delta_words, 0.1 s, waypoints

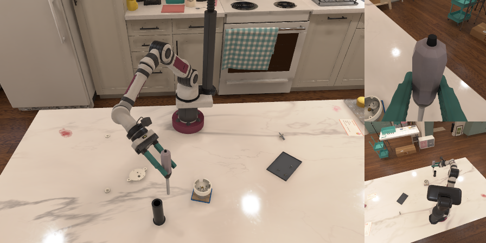R -59 694 591, 66 50 -57, -65 -1 -76, 32. Camera 964, -1 64 77, 100 2 0

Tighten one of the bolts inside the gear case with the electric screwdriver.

R right 43 away 26 ccw 9 tipright 1 close 31
